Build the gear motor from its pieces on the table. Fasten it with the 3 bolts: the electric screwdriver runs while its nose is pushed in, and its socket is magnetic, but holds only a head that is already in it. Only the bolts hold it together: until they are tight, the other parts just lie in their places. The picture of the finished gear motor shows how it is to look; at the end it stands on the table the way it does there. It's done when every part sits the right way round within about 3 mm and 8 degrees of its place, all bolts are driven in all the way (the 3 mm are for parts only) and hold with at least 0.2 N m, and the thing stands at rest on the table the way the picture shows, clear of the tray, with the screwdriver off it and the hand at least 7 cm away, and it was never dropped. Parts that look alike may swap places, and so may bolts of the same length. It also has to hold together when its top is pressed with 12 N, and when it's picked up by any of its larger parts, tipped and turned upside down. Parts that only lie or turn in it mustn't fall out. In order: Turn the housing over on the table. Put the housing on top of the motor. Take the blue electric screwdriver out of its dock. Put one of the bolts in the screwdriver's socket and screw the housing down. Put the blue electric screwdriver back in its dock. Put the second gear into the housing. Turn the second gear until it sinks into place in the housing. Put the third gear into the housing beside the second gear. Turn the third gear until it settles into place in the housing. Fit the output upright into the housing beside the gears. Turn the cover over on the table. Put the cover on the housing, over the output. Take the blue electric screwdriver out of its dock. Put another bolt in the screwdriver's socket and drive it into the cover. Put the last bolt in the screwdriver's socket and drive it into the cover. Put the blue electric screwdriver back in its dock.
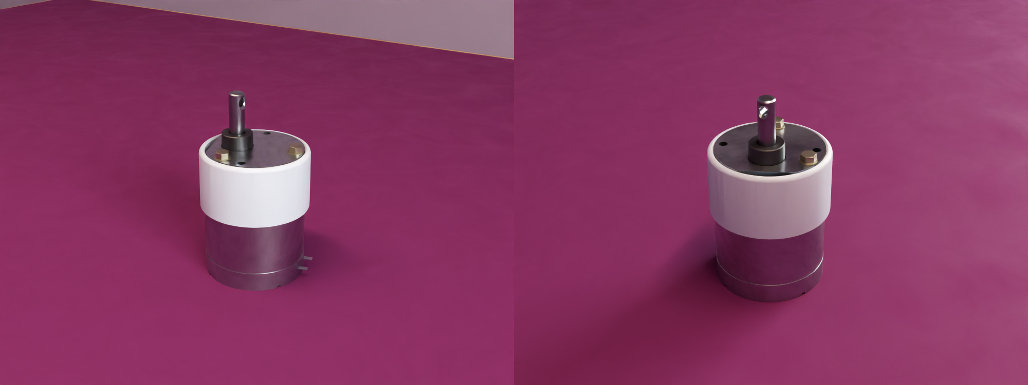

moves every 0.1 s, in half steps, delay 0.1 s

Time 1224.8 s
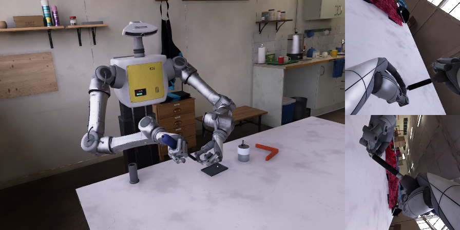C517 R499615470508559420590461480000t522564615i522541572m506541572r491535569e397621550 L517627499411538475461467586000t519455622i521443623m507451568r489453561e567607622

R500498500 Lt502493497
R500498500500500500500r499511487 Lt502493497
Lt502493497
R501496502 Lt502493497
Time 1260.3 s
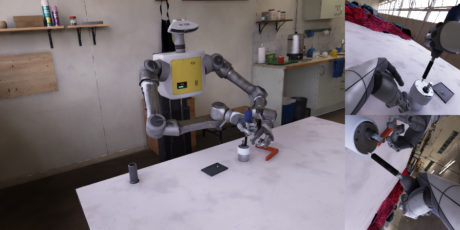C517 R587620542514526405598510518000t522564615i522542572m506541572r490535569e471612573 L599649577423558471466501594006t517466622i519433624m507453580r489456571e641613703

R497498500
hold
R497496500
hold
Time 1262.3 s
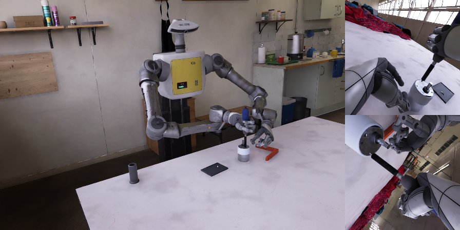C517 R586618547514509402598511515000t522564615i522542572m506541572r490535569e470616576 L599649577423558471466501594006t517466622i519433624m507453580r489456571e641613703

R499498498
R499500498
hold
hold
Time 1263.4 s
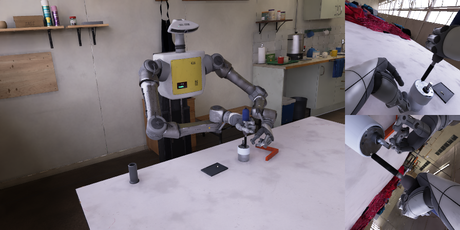C517 R586618547514510402598511516000t522564615i522542572m506541572r490535569e470616577 L599648577423558471466501594006t517466622i519433624m507453580r489456571e641612703

R497504500 L515486506
R497504500 L519484508
R497504500 L520484509
R497506500 L522482508
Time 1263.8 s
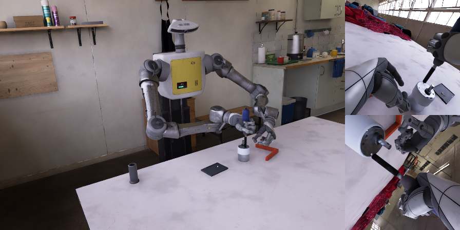C517 R587619547514511402598511516000t522564615i522542572m506541572r490535569e470616577 L603646579423558471465501594006t517466622i519433624m507453580r489456571e643609704

L522482508
R497506500 L519482508
R497506500 L516482507
R497510500 L512486506
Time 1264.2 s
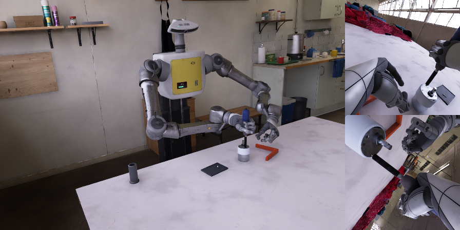C517 R587619547515511402598511516000t522564615i522542572m506541572r490535569e470616577 L607643580423558471465501594006t517466622i519433624m507453580r489456571e647604706

R496514501 L508490504
R496516501
R496520501498500501500m501508490 L500498500
R497524503i501505489
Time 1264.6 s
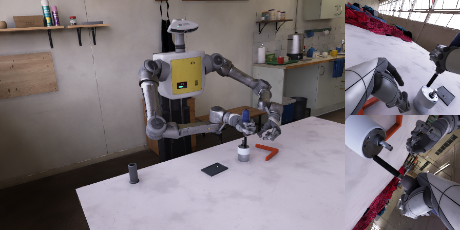C517 R587620547515512402598510516000t522564615i521542572m506541572r490535569e470616577 L610641581423558471465501594006t517466622i519433624m507453580r489456571e648602706

R495526504
R497528505
R497528505
R497528505
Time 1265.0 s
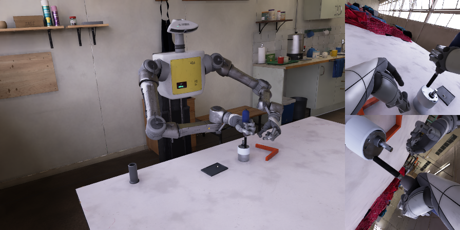C517 R586621547515514402598510517000t522564615i522542572m506541572r490534569e470617577 L610641581423558471466501594006t517466622i519433624m507453580r489456571e648602706

Rr500512489
hold
R497528505
hold
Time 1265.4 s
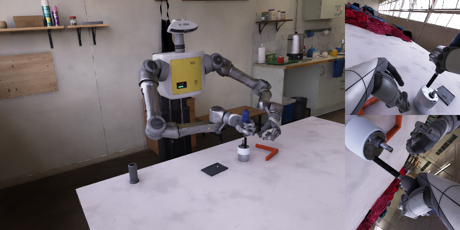C517 R587621547515515402598511517000t522564616i521542572m506541572r490534569e470617577 L610641581423558471466501594006t517466622i519433624m507453580r489456571e648602706

Ri502505489
R497528505
hold
R495528507
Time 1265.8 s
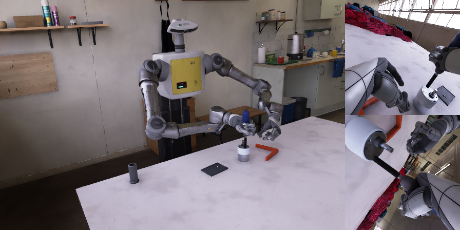C517 R587621547515515402598511517000t522564616i522542572m506541572r490534569e470617577 L610641581423558471466501594006t517466622i519433624m507453580r489456571e648602706

hold
hold
Ri501505489
hold
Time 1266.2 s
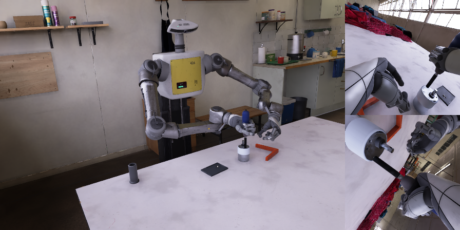C517 R586621547515515402598511517000t522564616i522542572m506541572r490534569e470617577 L610641581423558471466501594006t517466622i519433624m507453580r489456571e648602706

hold
R497528505492502499500
hold
hold
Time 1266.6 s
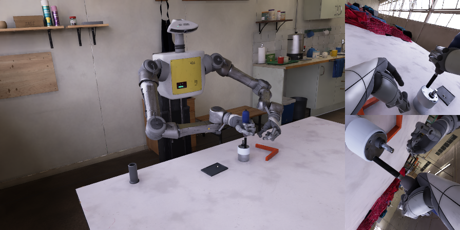C517 R587622547515515402598510517000t522564616i522542572m506541572r490534569e470617577 L610641581423558471466501594006t517466622i519433624m507453580r489456571e648602706

Rm500508489r500512490
hold
hold
hold
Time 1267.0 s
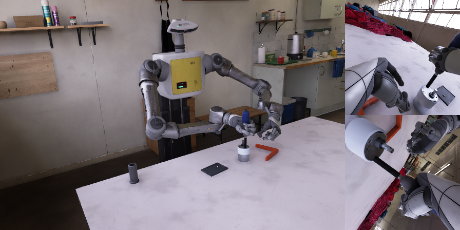C517 R587622547515516402598510517000t522564616i522542572m506541572r490535569e470617577 L610641581423558471466501594006t517466622i519433624m507453580r489456571e648602706

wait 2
R495526507m501508489
R497520505e499508506
R498512504r499512490
R497506503
R497500503489502499500r498512489
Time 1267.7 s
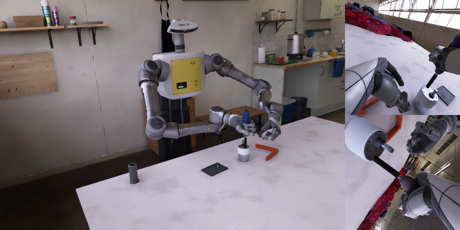C517 R587621546515515402598511517000t522564616i522542572m506541572r491535569e470616576 L610641581423558471466501594006t517466622i519433624m507453580r489456571e648602706

R495494504
R495490504
R495492504
R495494504i500505489
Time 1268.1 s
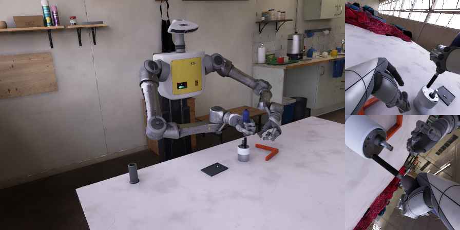C517 R587620547515512402598511516000t523564615i522542572m506541572r490535569e470616577 L610641581423558471465501594006t517466622i519433624m507453580r489456571e648602706

R495492504
R495490504
R497488503
R497488503
